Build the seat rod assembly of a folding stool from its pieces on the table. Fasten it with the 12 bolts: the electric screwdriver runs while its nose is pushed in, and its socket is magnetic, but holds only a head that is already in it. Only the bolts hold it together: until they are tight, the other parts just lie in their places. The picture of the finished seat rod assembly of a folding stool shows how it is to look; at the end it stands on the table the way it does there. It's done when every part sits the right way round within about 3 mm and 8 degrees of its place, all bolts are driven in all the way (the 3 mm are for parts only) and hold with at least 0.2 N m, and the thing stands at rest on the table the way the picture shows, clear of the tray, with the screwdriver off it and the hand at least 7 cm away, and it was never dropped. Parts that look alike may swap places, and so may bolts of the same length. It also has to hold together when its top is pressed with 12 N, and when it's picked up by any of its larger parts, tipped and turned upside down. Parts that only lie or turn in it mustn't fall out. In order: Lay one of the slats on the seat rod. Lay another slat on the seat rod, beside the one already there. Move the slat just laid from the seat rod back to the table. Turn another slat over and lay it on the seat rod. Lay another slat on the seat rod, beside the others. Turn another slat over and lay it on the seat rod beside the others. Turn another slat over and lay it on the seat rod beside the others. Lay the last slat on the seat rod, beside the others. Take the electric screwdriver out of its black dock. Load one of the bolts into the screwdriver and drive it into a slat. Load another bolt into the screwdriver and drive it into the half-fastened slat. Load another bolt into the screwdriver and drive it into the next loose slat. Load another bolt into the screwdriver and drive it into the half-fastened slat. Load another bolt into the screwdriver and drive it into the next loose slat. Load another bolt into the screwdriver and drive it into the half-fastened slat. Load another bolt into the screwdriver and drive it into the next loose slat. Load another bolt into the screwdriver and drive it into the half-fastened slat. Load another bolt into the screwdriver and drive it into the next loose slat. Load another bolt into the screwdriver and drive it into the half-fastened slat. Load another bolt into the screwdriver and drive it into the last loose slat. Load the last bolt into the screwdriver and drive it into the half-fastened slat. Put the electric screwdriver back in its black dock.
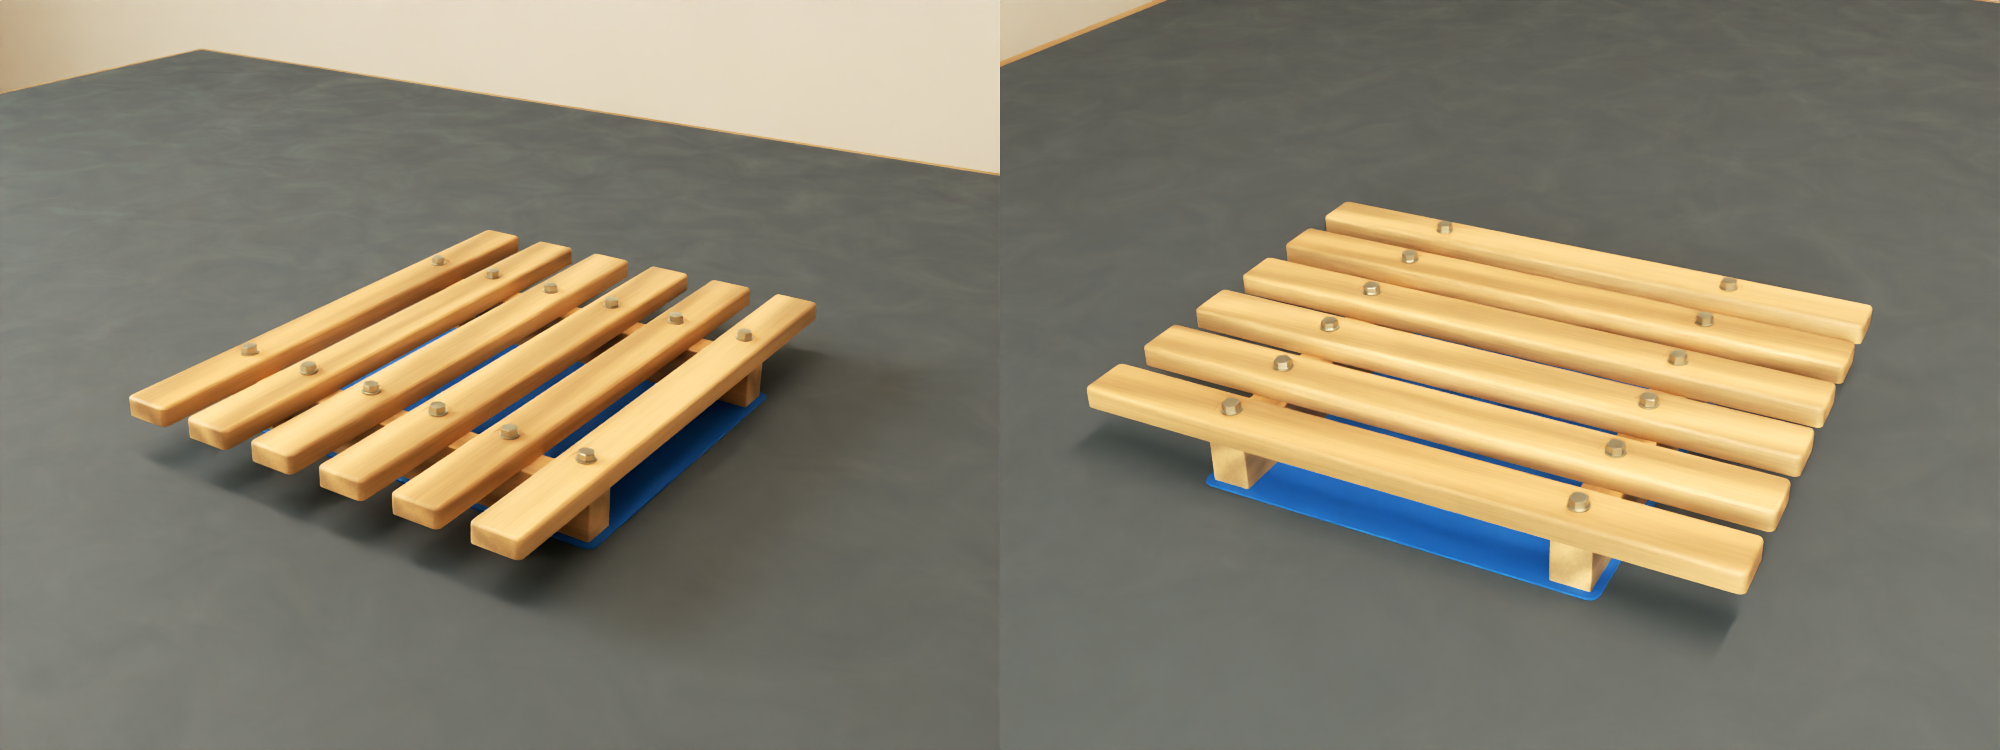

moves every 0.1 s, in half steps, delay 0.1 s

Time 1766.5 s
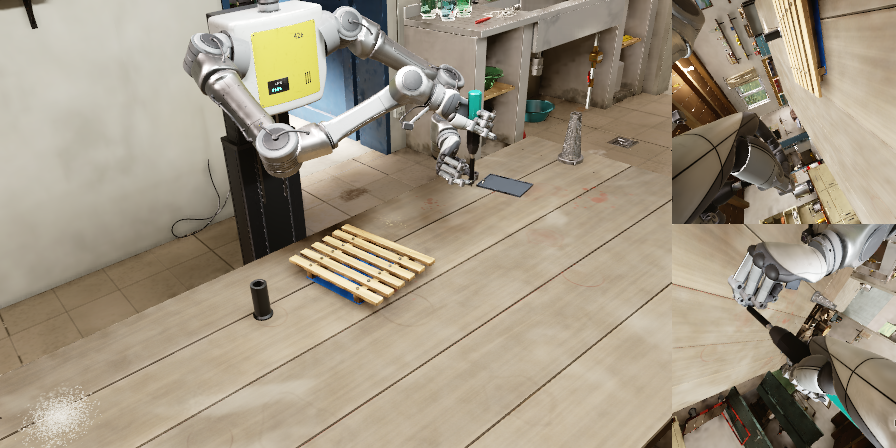C530 R584635582570530435549545574000t525583619i525577590m506549577r488546576e456636583 L575670594563528427576499565000t519454622i520442623m507451567r489454560e577650732

R487498499500522500500
R485498497499526502500e516506515
R487498499501526503500e515492507
R488496500502524501500
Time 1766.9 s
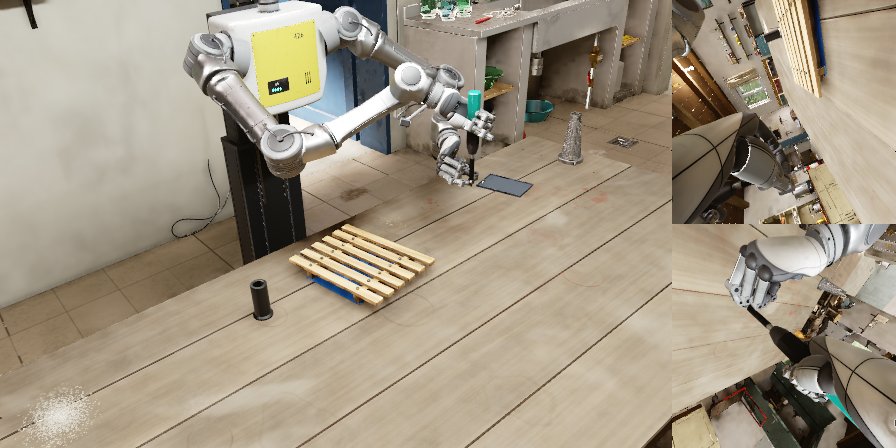C530 R581635581558530425560546565000t525583619i525577590m506549577r488546576e458638586 L575670594563528427576499565000t519454622i520442623m507451567r489454560e577650732

R494496501500508500500
R500498504500492500500
R499498502500490500500
hold
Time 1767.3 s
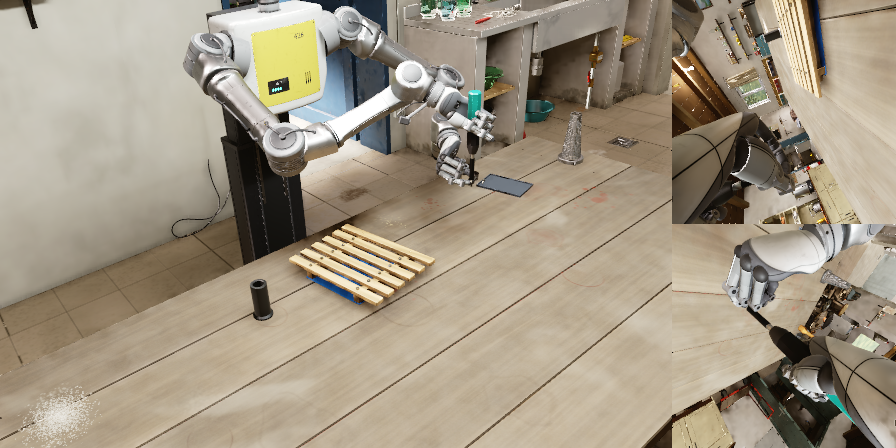C530 R581635581555530422563546563000t525583619i525577590m506549577r488546576e459637586 L576670594563528427576499565000t519454622i520442623m507451567r489454560e577650732

hold
hold
hold
hold
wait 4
